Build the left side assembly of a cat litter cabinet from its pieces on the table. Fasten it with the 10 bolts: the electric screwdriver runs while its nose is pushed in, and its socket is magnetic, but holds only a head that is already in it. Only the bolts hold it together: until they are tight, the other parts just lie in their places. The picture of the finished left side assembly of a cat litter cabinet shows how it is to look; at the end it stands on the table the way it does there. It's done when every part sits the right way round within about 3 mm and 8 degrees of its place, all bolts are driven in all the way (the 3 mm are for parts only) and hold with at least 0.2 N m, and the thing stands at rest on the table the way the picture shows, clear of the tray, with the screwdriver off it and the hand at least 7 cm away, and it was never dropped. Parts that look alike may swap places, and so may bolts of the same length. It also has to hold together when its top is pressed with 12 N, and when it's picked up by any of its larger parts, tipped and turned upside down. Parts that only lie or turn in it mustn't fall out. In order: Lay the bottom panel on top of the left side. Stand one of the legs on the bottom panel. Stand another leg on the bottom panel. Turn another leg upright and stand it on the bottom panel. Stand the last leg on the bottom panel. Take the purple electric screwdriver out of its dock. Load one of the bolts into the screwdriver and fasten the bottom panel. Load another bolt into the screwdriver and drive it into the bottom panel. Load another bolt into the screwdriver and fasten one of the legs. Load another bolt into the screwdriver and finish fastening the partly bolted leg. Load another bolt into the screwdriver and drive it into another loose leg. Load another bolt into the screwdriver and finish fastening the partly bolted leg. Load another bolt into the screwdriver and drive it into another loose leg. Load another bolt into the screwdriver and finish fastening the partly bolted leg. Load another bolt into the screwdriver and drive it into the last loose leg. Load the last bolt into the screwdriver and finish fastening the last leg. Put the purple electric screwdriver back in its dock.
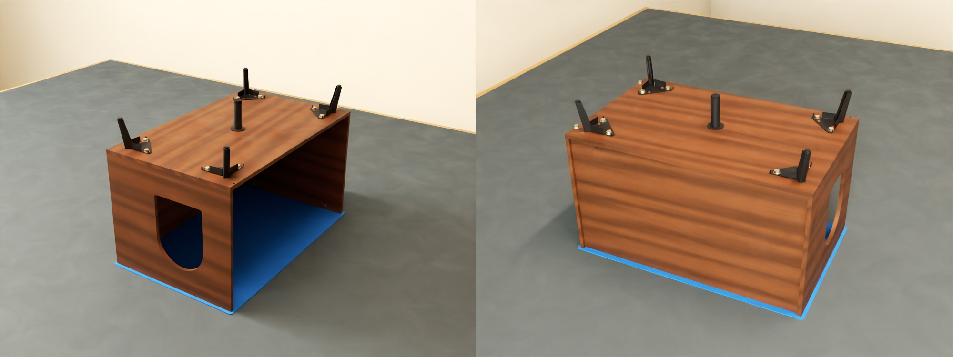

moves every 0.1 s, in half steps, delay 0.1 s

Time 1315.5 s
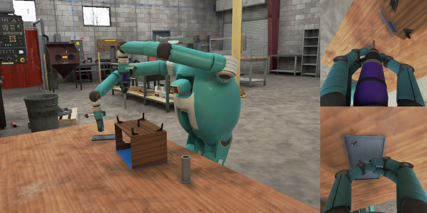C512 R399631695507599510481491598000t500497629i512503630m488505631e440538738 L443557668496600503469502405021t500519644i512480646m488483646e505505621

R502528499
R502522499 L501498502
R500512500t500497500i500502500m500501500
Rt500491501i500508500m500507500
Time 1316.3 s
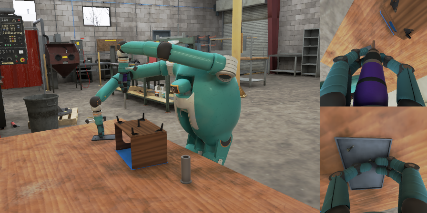C512 R399638695507599510481492598010t500486630i512513630m488513630e440543736 L443557668496600503469502405021t500519644i512480646m488483646e505505621

hold
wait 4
R500498500
R500486500
R500472500t500502500
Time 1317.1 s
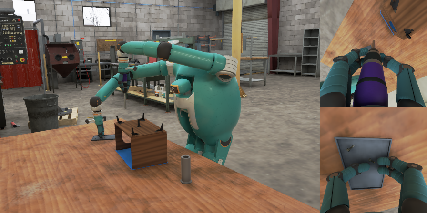C512 R399638695507599510481492598015t500483630i512515630m488516630e440543736 L443557668497600503469502405021t500519644i512480646m488483646e504505621

R500450500i500499500m500499500
R500434500t500503500i500497500m500497500
R498426501t500502499i500499500m500499500
R500430500t500504498i500498499m500498499
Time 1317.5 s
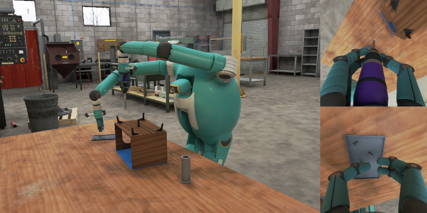C512 R399626695506599510481492598011t500486630i512514630m488514630e440537739 L443557668496600503469502405021t500519644i512480646m488483646e504505621

R502446499t500505497i500497498m500497498
R502464499t500504498e502474503
R501482502i500497499m500497499
Rt500502500
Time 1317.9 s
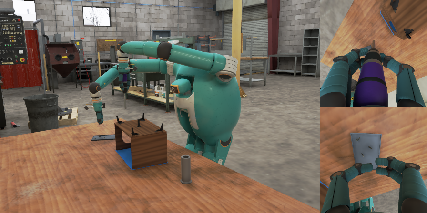C512 R399616695506599510481492598004t500490627i512511629m488512629e441530742 L443557668497600503469502405021t500519644i512480646m488483646e505505621

Ri500498500m500498500
Rt500497502i500501502m500501502
hold
hold
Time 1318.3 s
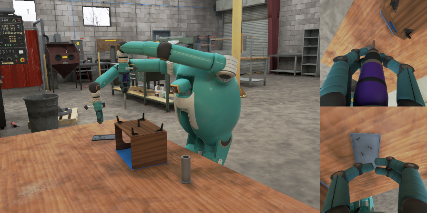C512 R399615695507599510481492598003t500490628i512510629m488510630e441529742 L443557668497600503469502405021t500519644i512480646m488483646e505505621

Rt500498501
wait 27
R499508498498504501500
R498520497496508501500
R498536497494510499500
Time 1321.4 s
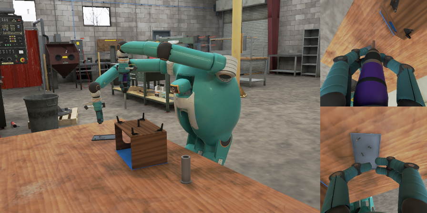C512 R399616695507599509482492598007t500487629i512511630m488511630e441529742 L443557668496600503469502405021t500519644i512480646m488483646e505505621

R498548497496508501500
R501556497
R501554497
R499546498
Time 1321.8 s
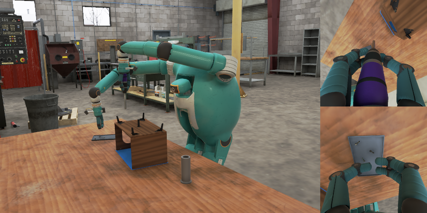C512 R399626694507600506487495599007t500487629i512511630m488511630e441535740 L443557668497600503469502405021t500519644i512480646m488483646e505505621

R500536500
R500522500
hold
hold
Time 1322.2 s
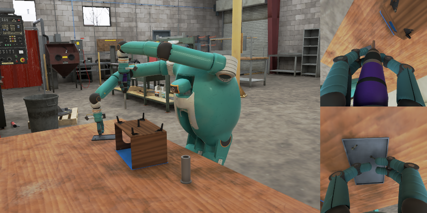C512 R399634694507600506487495599007t500487629i512511630m488511630e441540738 L443557668496600503469502405021t500519644i512480646m488483646e505505621

hold
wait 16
R501504502499502498500
R501512502499506498500
R501518502500508500500
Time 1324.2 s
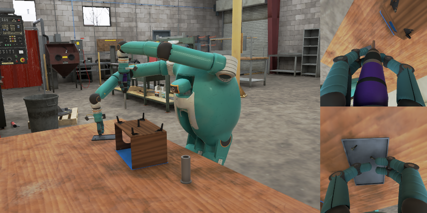C512 R399634694507600506488495599007t500487629i512511630m488511630e441540738 L443557668496600503469502405021t500519644i512480646m488483646e505505621

R500516500
R500514500500502500500
R500514500
R500510500
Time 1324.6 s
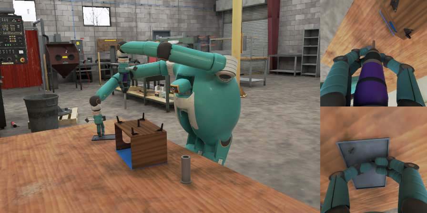C512 R399637695508600505492495600007t500487629i512511630m488511630e441543737 L443557668497600503469502405021t500519644i512480646m488483646e505505621

R500504500
hold
Ri500501501
R501502502
Rt500500501
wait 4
Rt500502499i500498499m500498499
Rt500504498i500497499m500496499
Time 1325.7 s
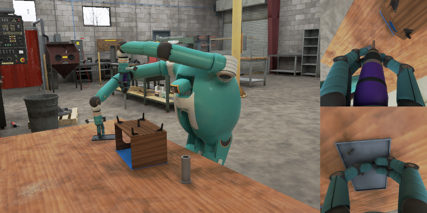C512 R399638694508600505492495600006t500488629i512511630m488511630e441543737 L443557668497600503469502405021t500519644i512480646m488483646e505505621

Rt500505497i500496498m500496498
Rt500504498
Ri500498499m500498499
Ri500498500m500498500
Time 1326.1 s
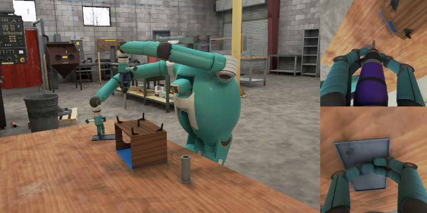C512 R399639695508600505492495600000t500492627i512508629m488508629e441543737 L443557668497600503469502405021t500519644i512480646m488483646e505505621

Rt500501500
Rt500501500i500498500m500498500
Rt500502500
Ri500498500
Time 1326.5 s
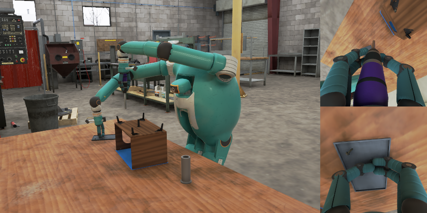C512 R399639695508600505492495600000t500494626i512506628m488506629e441543737 L443557668496600503469502405021t500519644i512480646m488483646e505505621

R500498500t500500501i500500501
hold
R500496500
R501492502t500501500i500499500m500499500
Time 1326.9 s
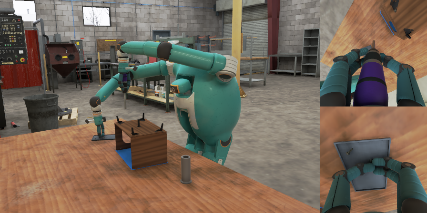C512 R399639695508600505492495600000t500494627i512505629m488505629e441543737 L443557668496600503469502405021t500519644i512480646m488483646e505505621

R501486502
R500484500
R500482500
R500482500
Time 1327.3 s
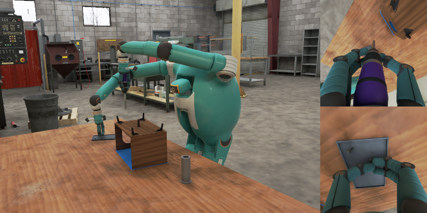C512 R399636695508600505492495600000t500494628i512505629m488505629e441542738 L443557668496600503469502405021t500519644i512480646m488483646e505505621

R500488500
hold
hold
hold
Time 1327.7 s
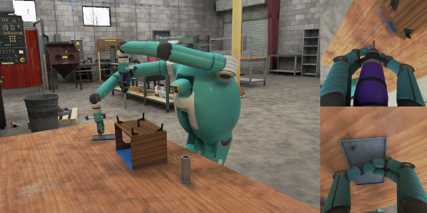C512 R399634695508600505492495600000t500494628i512505629m488505629e441540739 L443557668497600503469502405021t500519644i512480646m488483646e505505621

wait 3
R500496500
R501482497
R502464496499498498500
R508444495492496495500
R518434491481490493500
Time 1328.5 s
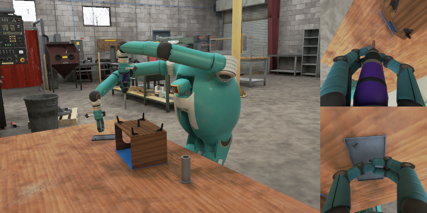C512 R399628694509600505491496599000t500494628i512505629m488505629e441538740 L443557668497600503469502405021t500519644i512480646m488483646e505505621

R534432483464480488500
R553440475449472483500
R565450467437468484500 L500498500
R570460464427468487500e530506576
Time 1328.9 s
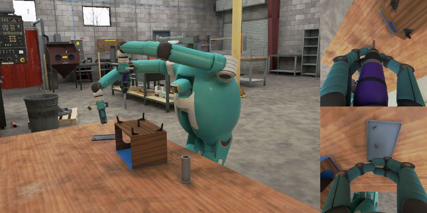C512 R408614689519596478476526593000t500494628i512505629m488505629e444532752 L443557668497600503469502405021t500519644i512480646m488483646e505505621

R570466464424468492500
R568468465424472497500t500501500
R568466465422474501500
R568468465420478502500i500499500
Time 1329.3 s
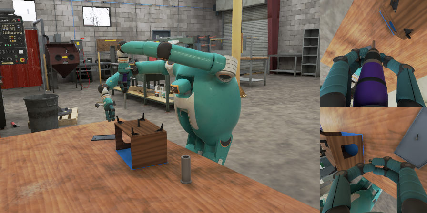C512 R423606681532571437460570559000t500495628i512505629m488505629e450535767 L443556668496600503469502405021t500519644i512480646m488483646e505505621

R570468464418482506500m500499500
R569470463420488509500
R567472464424494511500t500501500m500498500
R559476466433498510500
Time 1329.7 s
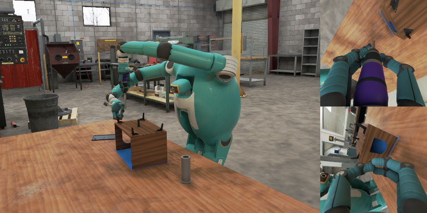C512 R438598672539528412451587506000t500495628i512505630m488505630e458548775 L443557668496600503469502405021t500519644i512480646m488483646e505505621

R544482476449500507500t500502499i500498499m500498499
R528490484467502505500t500503499m500497499
R512496492483502504500
Ri500497499
